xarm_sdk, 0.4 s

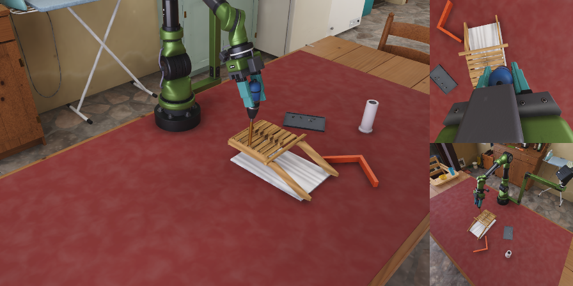R 377 -20 246, 42 1 -91, 4 -100 1, 41. Camera 985 -755 771, -59 56 -58, 69 73 1
arm.set_servo_cartesian([376.9, -20.4, 245.7, 179.3, -25.0, 2.8])
arm.set_gripper_position(367)

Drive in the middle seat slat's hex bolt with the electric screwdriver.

arm.set_servo_cartesian([378.1, -19.6, 244.7, 179.2, -25.1, 2.8])
arm.set_gripper_position(8)
